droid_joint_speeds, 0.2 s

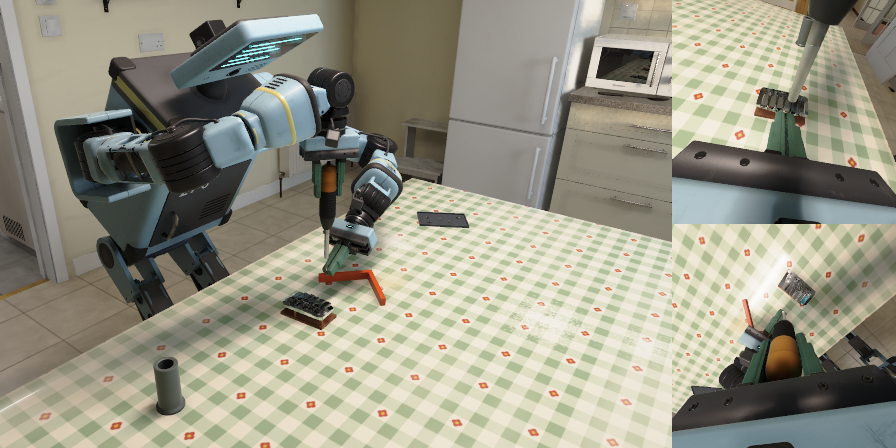R joints 133 13 -77 88 -79 106 114, 491 -21 1030, 0 0 -100, -59 -80 0, 34. L joints 98 40 -83 106 -74 32 -41, 492 -7 840, 6 -87 -48, -100 -6 0, 2. Torso joints 341. Base. Camera 1109 -865 1429, -52 74 -41, 81 59 3

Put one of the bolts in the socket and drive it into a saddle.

[0.01, -0.01, 0.00, -0.04, 0.00, 0.00, -0.03, 1.00, 0.00, 0.00, 0.00, -0.01, 0.00, 0.00, 0.00, 1.00, 0.000, 0.000, 0.000, 0.00]
